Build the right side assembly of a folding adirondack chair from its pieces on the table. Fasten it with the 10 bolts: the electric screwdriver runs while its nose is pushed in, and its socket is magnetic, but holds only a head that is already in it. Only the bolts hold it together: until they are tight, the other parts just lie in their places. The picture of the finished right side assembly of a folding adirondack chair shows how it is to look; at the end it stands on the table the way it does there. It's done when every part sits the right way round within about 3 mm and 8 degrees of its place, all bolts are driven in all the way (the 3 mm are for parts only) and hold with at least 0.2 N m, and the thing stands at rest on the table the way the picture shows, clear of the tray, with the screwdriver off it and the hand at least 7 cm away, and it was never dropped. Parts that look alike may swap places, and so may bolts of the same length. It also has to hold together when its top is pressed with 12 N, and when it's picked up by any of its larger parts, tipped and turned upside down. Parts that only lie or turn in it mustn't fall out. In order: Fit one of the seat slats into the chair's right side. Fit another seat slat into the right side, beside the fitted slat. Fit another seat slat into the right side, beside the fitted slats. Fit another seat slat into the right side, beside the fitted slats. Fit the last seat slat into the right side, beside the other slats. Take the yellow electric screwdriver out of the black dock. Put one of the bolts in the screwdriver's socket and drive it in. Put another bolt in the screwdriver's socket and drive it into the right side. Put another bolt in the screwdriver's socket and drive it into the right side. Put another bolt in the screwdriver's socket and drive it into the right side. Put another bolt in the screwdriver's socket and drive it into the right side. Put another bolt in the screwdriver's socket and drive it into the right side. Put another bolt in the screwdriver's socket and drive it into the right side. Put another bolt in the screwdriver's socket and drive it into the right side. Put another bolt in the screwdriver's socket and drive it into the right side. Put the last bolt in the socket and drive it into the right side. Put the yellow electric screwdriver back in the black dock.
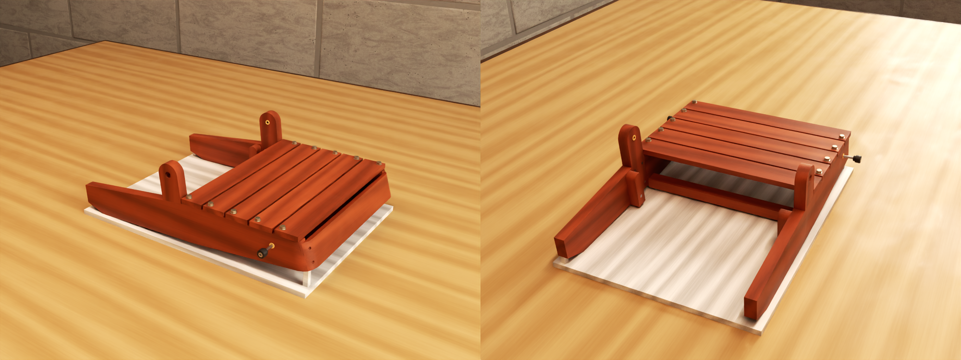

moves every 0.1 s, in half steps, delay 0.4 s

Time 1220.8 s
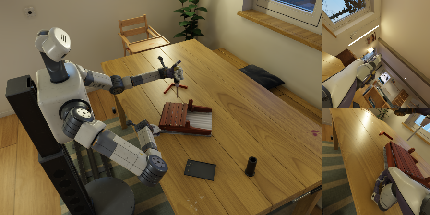C539 R465762500491599505545499590000t518541605i520554606m506545563r490542556l478542551e477699395 L505683545485476404406532507000t569407580i522451586m505457581r489459578l471456574e412710569

R500488498
R500478500
R498472500i501495498
R500464500
R500466498
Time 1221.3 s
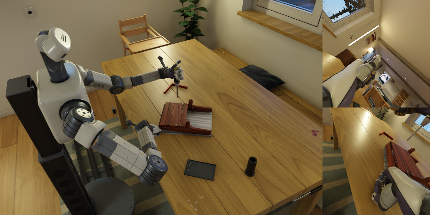C539 R465762499491599505545500590000t518541605i519554607m506545563r490543556l478542551e477698395 L505683545485476404406532507000t569407580i522451586m505457581r489459578l471456574e412710569

R500474498
R500484498
hold
hold
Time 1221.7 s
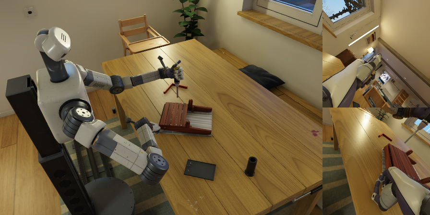C539 R465757499491599505545500590000t518540605i519554607m506545563r490543556l478542551e478695395 L505683545485476404406532507000t569407580i522451586m505457581r489459578l471456574e412709569

hold
hold
hold
hold
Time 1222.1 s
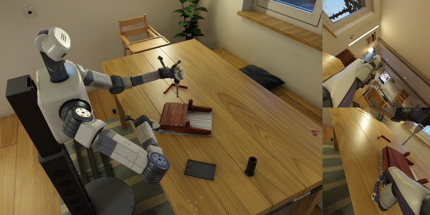C539 R465753499491599505545500590000t518540605i519553607m506545563r490543556l478542551e479694394 L505683545485476404406532507000t569407580i522451586m505457581r489459578l471456574e412709569

hold
hold
hold
hold
hold
Rt501504498
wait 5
R499498494
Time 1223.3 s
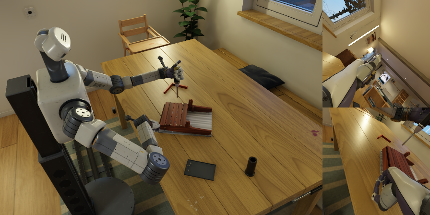C539 R465753499491599505544500590000t518540605i519553607m506545563r490543556l478542551e479694394 L505683545485476404406532507000t569407580i522451586m505457581r489459578l471456574e412709569

R499494484500496500500
R504492465500492500500
R509490448500486500500
R520488426500480500500
R529486410500476500500e484424416
R542490404500474500500
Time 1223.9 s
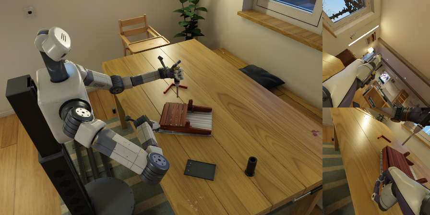C539 R465752497491599505543500590000t518540605i519553607m506545563r490543556l478542551e479693393 L505683545485476404406532507000t569407580i522451586m505457581r489459578l471456574e412709569

R551496408500472502500
R561502415500472502500
R571502419500474500500
R580504422498474500500t501505498i501495497
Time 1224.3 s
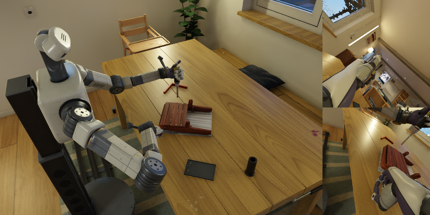C539 R470750482491599503530500595000t518540605i519553607m506545563r490543556l478542551e476683379 L505683545485476404406532507000t569407580i522451586m505457581r489459578l471456574e412709569

R583508425498474500500
R586510433500474500500
R589512440502474500500
R595514449502476500500
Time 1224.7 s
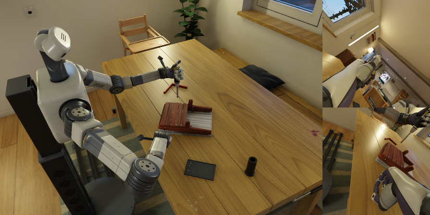C539 R482750465490599502512500599000t518540605i519553607m506545563r490543556l478542551e472670367 L505683545485476404406532507000t569407580i522451586m505457581r489459578l471456574e412709569

R598516453500478500500
R597518459500480500500
R591518464498480500500
R579520473498484500500
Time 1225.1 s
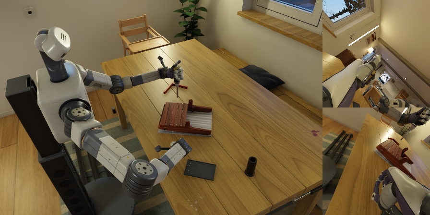C539 R500752452490599500495499600000t518541605i519553607m506545563r490543556l478542551e470669365 L505683544485476404406532507000t569407580i522451586m505457581r489459578l471456574e412709569

R562518481500488500500e528516548
R540518487
R523514492500496498500
R510514496
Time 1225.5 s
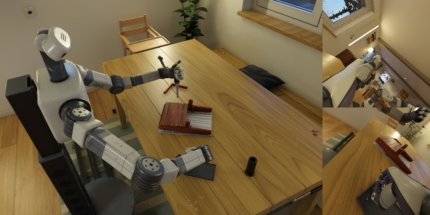C539 R519756444489599499481499598000t518541605i519553607m506545563r490543556l478542551e475674373 L505683544485476404406532507000t569407580i522451586m505457581r489459578l471456574e412709569

R504510497
R500508498
hold
R498502500
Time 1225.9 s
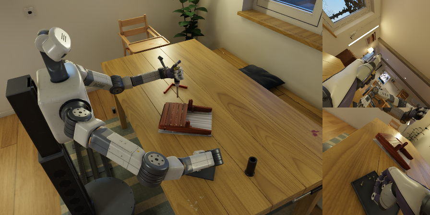C539 R526759441489599498477499597000t518541605i519553607m506545563r490543556l478542551e479677380 L505683545485476404406532507000t569407580i522451586m505457581r489459578l471456574e412709569

hold
hold
hold
hold
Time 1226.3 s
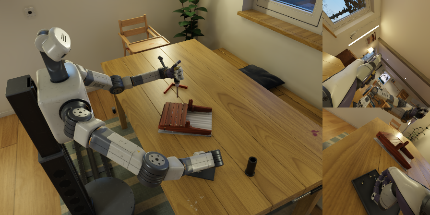C539 R527761441490599498477499597000t518541605i519553607m506545563r490543556l478542551e479678381 L505683545485476404406532507000t569407580i522451586m505457581r489459578l471456574e412709569

hold
R500500500
hold
Rt501504498i501496497
Rt500501499i500498499
Rt500499500i500501500
Rt500497500i500503500
Rt500495500i500506500
Rt500493501i499507501m500499505r500498503l500500502
Rm500499506r500498506l500498505
